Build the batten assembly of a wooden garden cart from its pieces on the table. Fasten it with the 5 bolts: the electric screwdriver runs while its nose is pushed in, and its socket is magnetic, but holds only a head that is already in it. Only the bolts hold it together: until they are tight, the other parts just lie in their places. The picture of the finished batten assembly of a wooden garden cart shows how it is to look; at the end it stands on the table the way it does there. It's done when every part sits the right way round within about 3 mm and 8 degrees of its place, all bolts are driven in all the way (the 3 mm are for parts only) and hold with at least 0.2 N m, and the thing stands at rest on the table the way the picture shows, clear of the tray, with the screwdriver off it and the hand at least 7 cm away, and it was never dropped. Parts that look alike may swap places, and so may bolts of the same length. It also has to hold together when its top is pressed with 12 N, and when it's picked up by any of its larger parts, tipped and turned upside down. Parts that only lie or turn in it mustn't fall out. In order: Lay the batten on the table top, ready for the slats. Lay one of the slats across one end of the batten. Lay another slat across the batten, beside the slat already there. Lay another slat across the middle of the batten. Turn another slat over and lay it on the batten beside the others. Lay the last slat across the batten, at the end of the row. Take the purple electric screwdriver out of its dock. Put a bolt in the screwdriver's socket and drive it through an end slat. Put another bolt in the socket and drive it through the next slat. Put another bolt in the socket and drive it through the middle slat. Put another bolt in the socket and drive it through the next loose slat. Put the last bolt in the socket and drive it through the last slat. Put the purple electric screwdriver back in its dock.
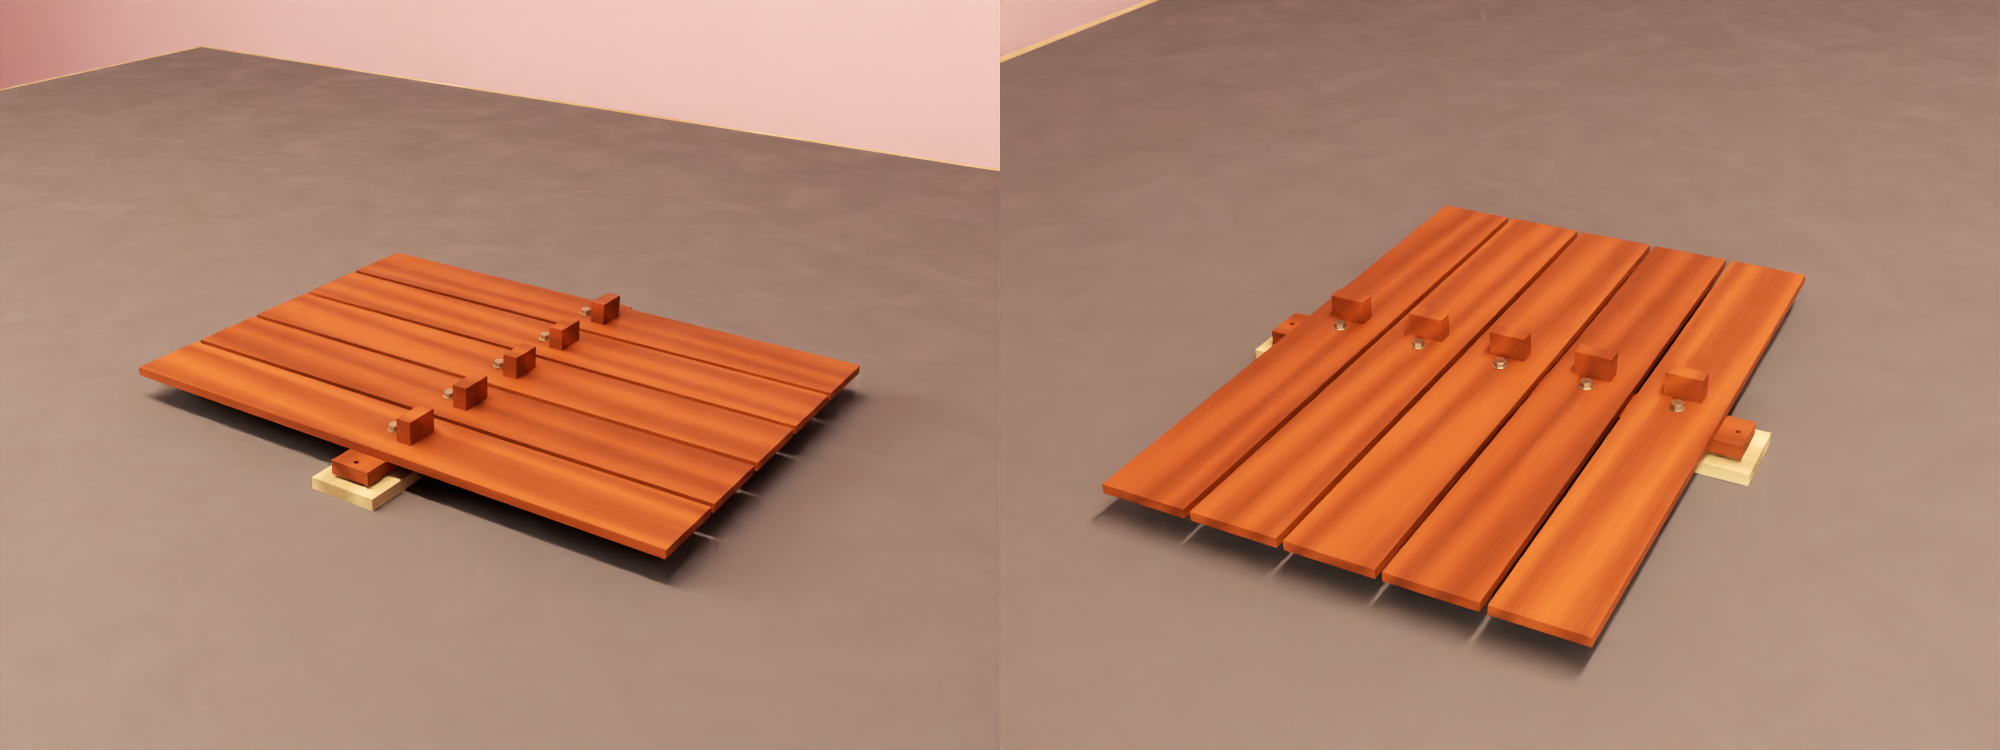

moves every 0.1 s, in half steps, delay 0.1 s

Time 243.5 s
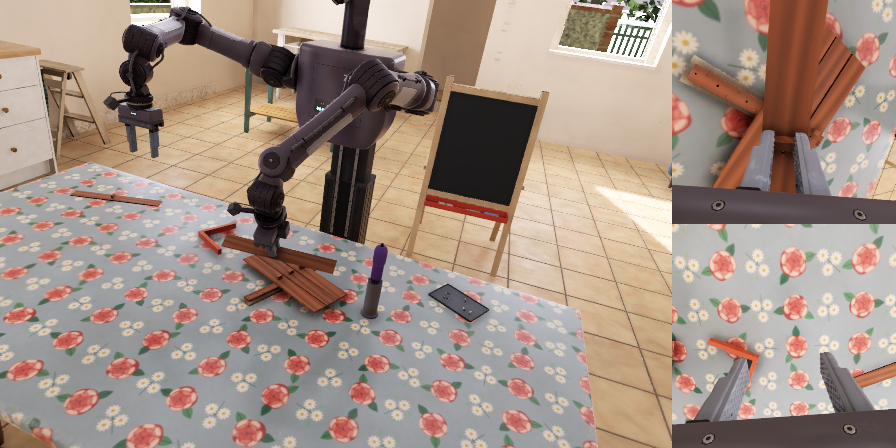C527 R379619556501600500407500537063e389541629 L475664514510594533530466589017e526549526

L491550504465548516500e493520501
R504496500 L490548502468544520500e500524496
L490550506473538518500e505534491
L491544504482528513500e505540491
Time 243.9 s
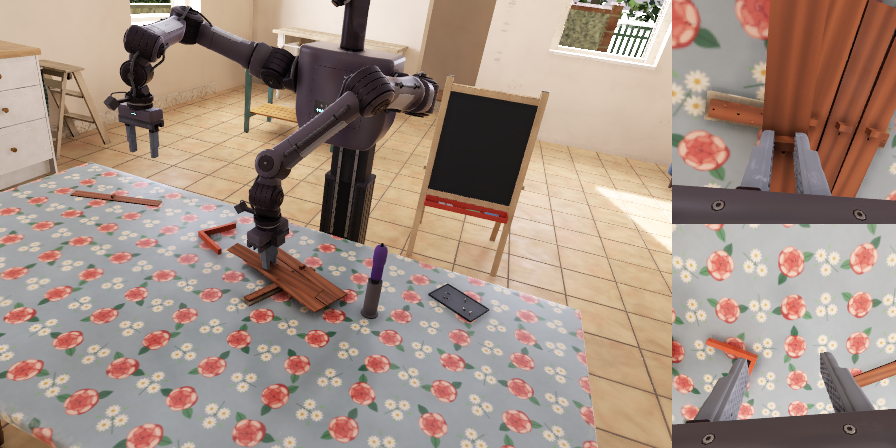C527 R379619556500600500407500536063e389541628 L473675515505600506561492579017e526554524

L494540504488516510500e504542493
L499532502493508505500e504538493
L504520502
L505512503
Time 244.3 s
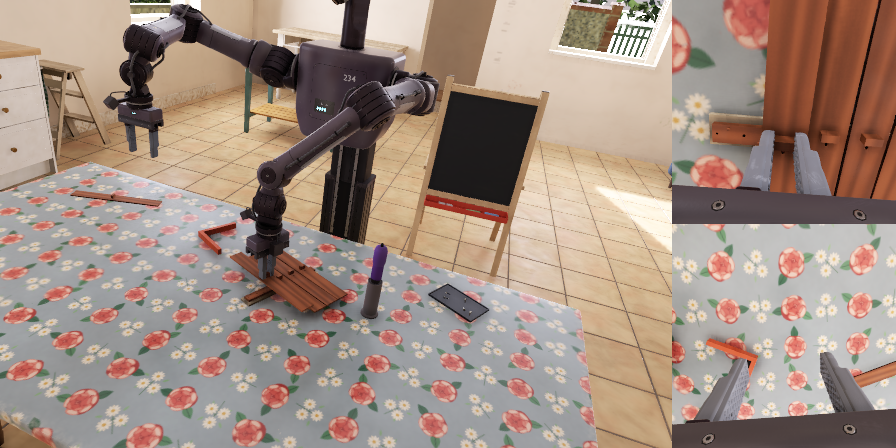C527 R379619556500600500407500536063e389539628 L472683516501600500568499573017e527561523

hold
Le503510499
hold
hold
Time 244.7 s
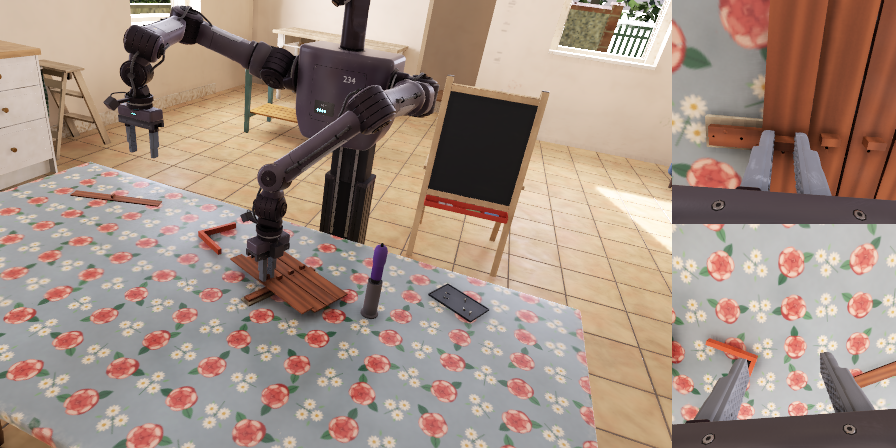C527 R379619556500600500407500536063e389542629 L472683516501600500568499573017e528562523

hold
hold
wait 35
L502500501
L502504501
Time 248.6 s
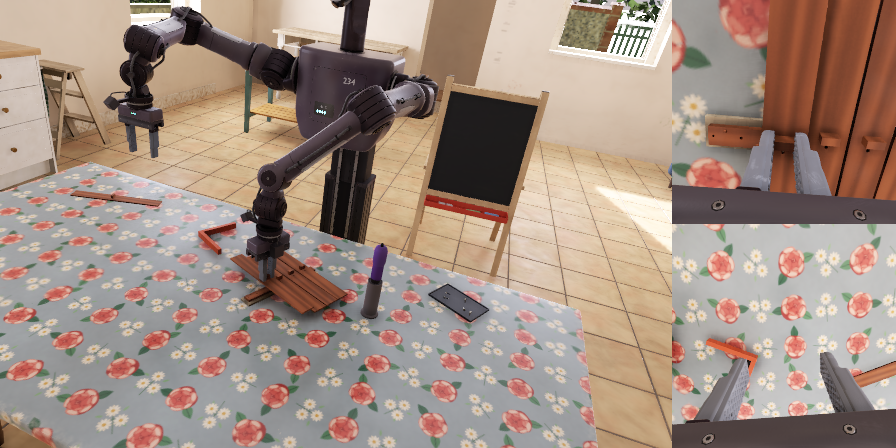C527 R379619556500600500407500536063e389541629 L472683516501600500568499573017e528562523

L504508502e501518498
Re503494495 L504512502
L506516501e503526499
L506514501
